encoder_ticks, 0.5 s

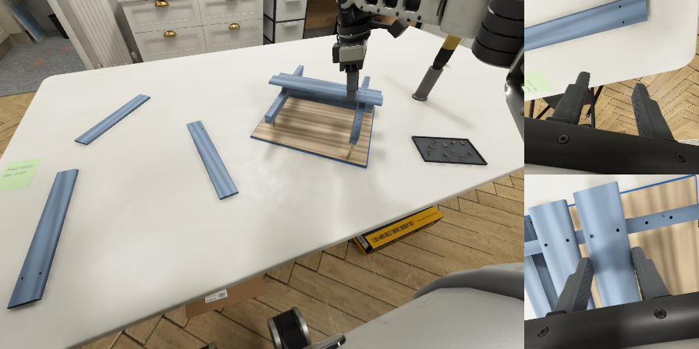R joints 103 41 -113 51 -83 97 139, 535 -425 116, -17 -19 -97, -75 66 0, 43. L joints 124 68 -109 124 94 -100 113, 370 315 180, 13 22 -97, -86 50 0, 47. Torso joints 295. Base. Head -20 49. Camera 113 -27 404, 62 -22 -76, -34 -94 0
3223,2511,761,2627,1102,3151,3627,43,3461,2820,810,3458,3112,911,3330,47,295,0,0,2048,1821,2606

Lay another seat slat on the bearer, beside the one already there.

3212,2509,761,2622,1102,3143,3632,30,3461,2820,810,3458,3112,911,3330,47,295,0,0,2048,1821,2606
